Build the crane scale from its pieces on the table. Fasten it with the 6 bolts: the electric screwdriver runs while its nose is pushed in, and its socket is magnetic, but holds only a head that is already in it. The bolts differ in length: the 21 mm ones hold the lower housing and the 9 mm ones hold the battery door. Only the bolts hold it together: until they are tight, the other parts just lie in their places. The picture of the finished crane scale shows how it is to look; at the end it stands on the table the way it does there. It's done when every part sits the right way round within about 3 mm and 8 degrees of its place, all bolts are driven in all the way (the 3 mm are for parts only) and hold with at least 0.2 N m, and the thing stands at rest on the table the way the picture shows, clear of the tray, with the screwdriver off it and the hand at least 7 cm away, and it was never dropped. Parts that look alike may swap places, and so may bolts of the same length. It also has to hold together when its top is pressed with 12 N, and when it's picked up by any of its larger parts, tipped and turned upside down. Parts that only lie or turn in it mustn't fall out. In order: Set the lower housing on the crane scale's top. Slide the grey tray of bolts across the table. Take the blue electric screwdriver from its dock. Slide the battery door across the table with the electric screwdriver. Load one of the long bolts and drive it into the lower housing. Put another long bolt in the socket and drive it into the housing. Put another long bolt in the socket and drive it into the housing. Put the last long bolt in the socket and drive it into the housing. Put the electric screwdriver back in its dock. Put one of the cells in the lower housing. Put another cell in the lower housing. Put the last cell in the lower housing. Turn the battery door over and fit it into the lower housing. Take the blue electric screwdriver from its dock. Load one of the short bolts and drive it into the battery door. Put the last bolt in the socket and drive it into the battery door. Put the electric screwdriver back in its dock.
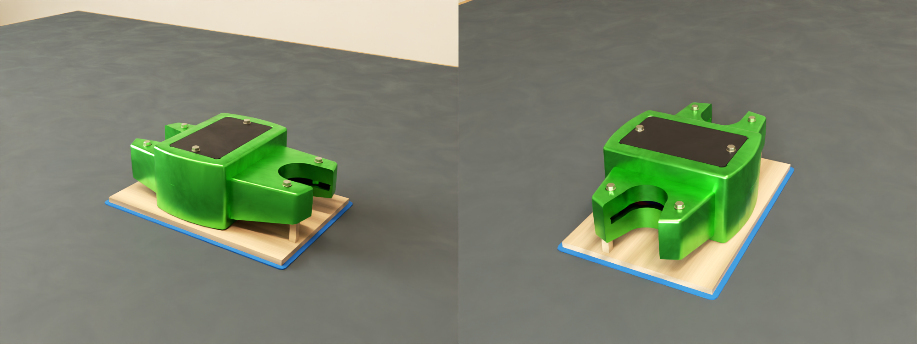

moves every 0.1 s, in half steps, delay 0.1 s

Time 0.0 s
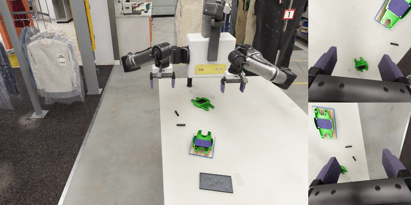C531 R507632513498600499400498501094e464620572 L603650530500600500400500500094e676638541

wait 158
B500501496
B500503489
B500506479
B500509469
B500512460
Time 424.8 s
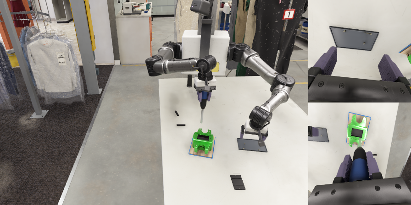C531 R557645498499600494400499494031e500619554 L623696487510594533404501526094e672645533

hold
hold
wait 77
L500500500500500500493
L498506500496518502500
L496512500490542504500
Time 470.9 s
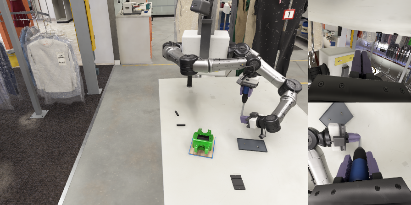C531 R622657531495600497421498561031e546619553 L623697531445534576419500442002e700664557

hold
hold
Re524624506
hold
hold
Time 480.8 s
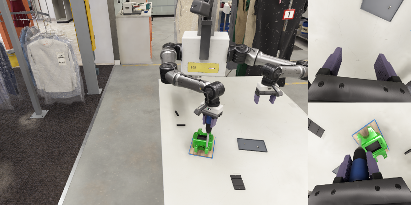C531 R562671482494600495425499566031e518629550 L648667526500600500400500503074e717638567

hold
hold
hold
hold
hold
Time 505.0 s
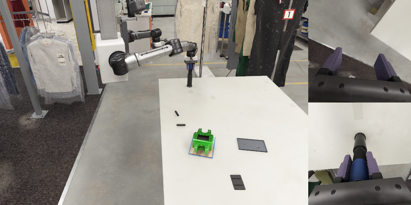C531 R570683689499600494400499494031e531615623 L504667747500600500538500407074e439639794

hold
hold
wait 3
R502502498500500500525
R500504498
hold
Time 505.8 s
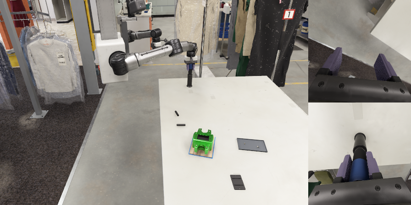C531 R570683689499600493400499494031e531616623 L504667747500600500538500407074e439639794

hold
hold
hold
hold
hold
hold
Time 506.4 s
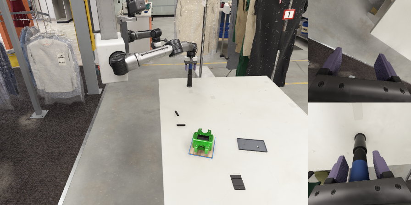C531 R570684689499600493400499494056e531616623 L504667747500600500538500407074e439639794

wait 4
R500494500
R500470500
R500444500
R502426500
R502422500
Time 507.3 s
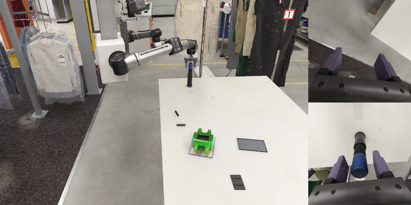C531 R570676689499600493400499494056e531613622 L504667747500600500538500407074e439639794

R500430500
R498446500e490468502
R498470500
hold
hold
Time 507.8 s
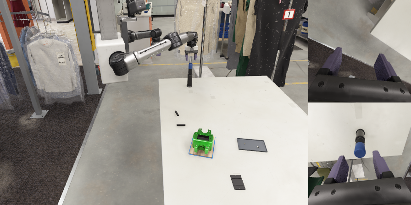C531 R570662688499600493400499494056e529604622 L504667747500600500538500407074e439639794

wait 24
R500500498500498500518
R494502478500490500500
R485506448502480500500
R477508422504472500500
R471510408504466502500
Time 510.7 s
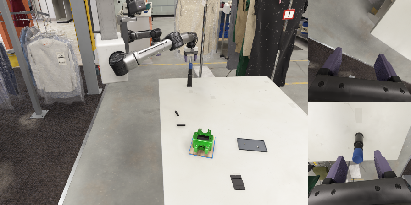C531 R568663682500600494401499484066e531602615 L504667747500600500538500407074e439639794

R469510404504462502500e511476386
R469512402506462502500
R469514402506462502500
R469518404504462504500
R469522406502462504500e493506402
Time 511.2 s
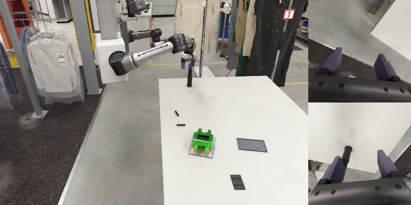C531 R560667656501600499412500452074e534598585 L504667747500600500538500407074e439639794

R469530408502464504500
R471536410502464504500
R473544412502466504500
R473550414502466504500e481528420
R473556416502468504500
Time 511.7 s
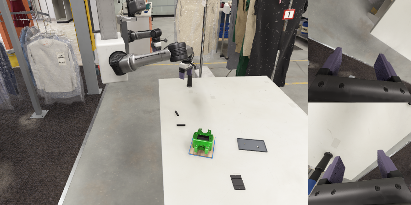C531 R552676632498600501433499426074e531602560 L504667747500600500538500407074e439639794

R475558422502470504500
R475562422502470504500
R475562424502470504500e475534438
R475562424502470504500
R475562424502470504500e469550436
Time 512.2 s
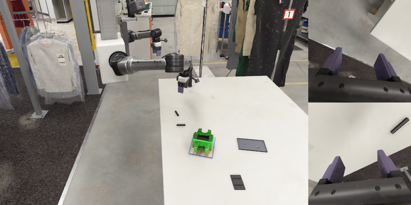C531 R546692611494600502456499410074e525611541 L504667747500600500538500407074e439639794

R475562424500470504500
R477564430500474502500
R481566440500476502500e466554456
R486560460500484502500 Le502504500
R494554480e494538492
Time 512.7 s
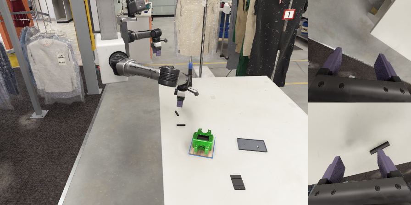C531 R540709593491600501480499402074e516624526 L504668747500600500538500407074e439639794

R502532498 Le498492500
R500516502e502514502
Le498492500
hold
hold
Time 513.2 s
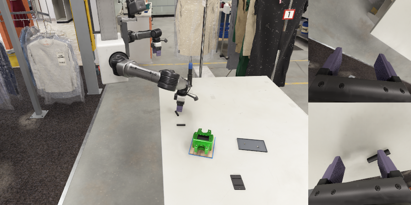C531 R539714592490600500481499402074e516629526 L504667747500600500538500407074e440640794

hold
R502500500
hold
hold
hold
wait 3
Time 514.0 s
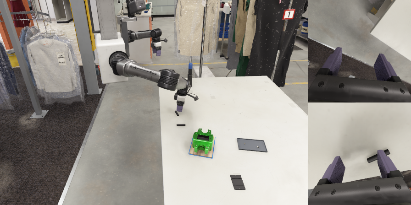C531 R540714592491600500481499402074e516628526 L504667747500600500538500407074e439639794

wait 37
R500498496
R508494478
R516488456500496500500
R523488440500478500500
R523492436500460500500
R521498446500446500500
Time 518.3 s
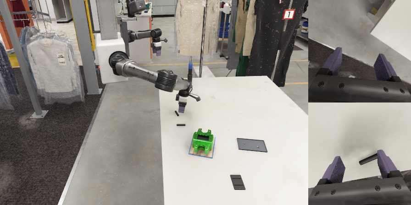C531 R542713584490600500487499401074e512628521 L504667747500600500538500407074e439639794

R514504460500440500500
R512506470500438500500
R510506472500438500500
R512506472498440500500e492512492
R510506472498444500500
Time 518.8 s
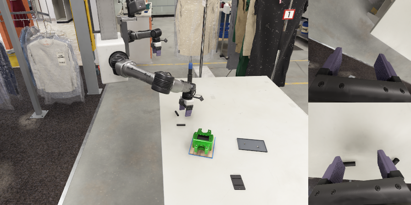C531 R547713573492600496539499408074e508628518 L504667747500600500538500407074e439639794

R506504484500464500500
R502502494500486500500
R500502500
hold
hold
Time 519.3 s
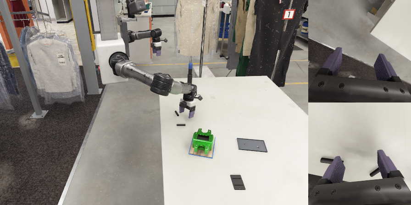C531 R549714570493599493562499422074e507630517 L504667747500600500538500407074e440639794

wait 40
R498500502500502500496
R488500516502514498500
R474500532504528494500
R466502540504536492506
R466502540504538492500
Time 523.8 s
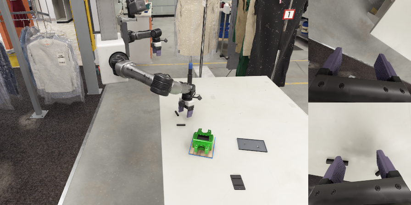C531 R546714573494600495554499416070e506630516 L504667747500600500538500407074e440639794

R468502540504538492500
R468504538504536492500
R474514526504526494500
R486524514502514496500
R496520504
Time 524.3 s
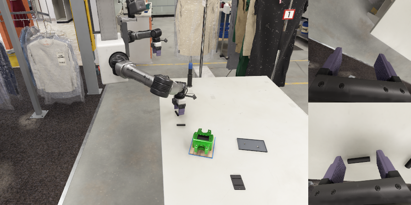C531 R537716582501600499525499403070e506633516 L504667747500600500538500407074e440639794

R500508502
hold
hold
hold
hold
hold
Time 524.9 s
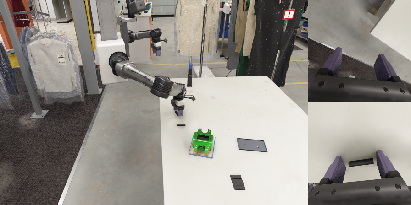C531 R537718583501600499523499403070e507634517 L504667747500600500538500407074e440639794

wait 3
R500500500500500500495
hold
R500500500500500500495
hold
R500500500500500500495
hold
R500500500500500500495
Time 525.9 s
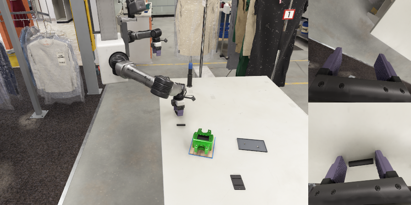C531 R537718583501600499523499403065e507634517 L504667747500600500538500407074e440639794

R500500500500500500495
R500500500500500500495
R500500500500500500495
R500500500500500500495
hold
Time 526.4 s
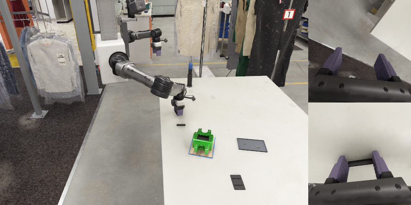C531 R537718583501600499523499403055e507634517 L504667747500600500538500407074e440639794

R500500500500500500495
R500500500500500500504
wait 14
R500488498
R502462494e490480490
R506440480500508500500
R514434458500522500500
R519442438500538500500
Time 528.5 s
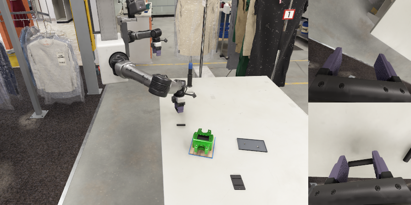C531 R538709580501600499519499402054e504631515 L504667747500600500538500407074e440640794

R525454424500550500500
R525462416500558502500
R527464412500560500500
R525466412498560500500
R525468410498562500500
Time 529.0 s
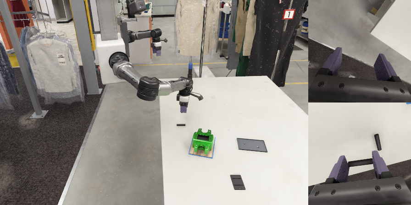C531 R544698559501600499471499404054e489629505 L504667747500600500538500407074e440640794

R527472410500562500500
R527478408500564500500
R527484408500564500500
R527490408498566500500
R525496408498566500500
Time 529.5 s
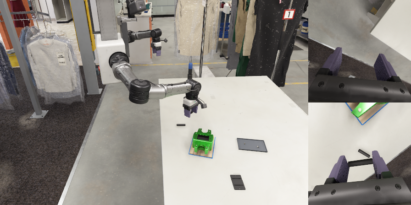C531 R550692535499600499423499436054e479630500 L504667747500600500538500407074e440640794

R525502408498566500500
R525506408500566500500
R525510408500566500500
R525512408498566500500e510494504
R525514410498566498500
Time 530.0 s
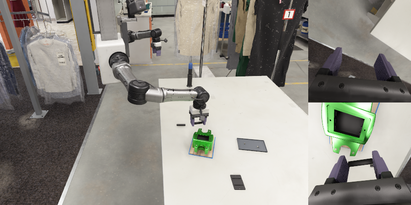C531 R556693512498600500400498492054e478631499 L504667747500600500538500407074e440640794

R523518424498558498500
R515526444498542500500
R510524468500524500500
R504516488
R502504498
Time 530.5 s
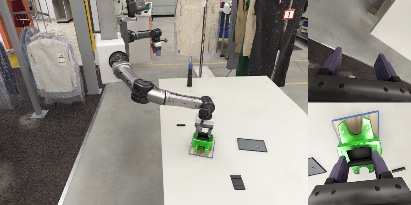C531 R560698497498600500405498531054e482631501 L504667747500600500538500407074e439639794

hold
hold
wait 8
R502506504
R504512510
R504516516
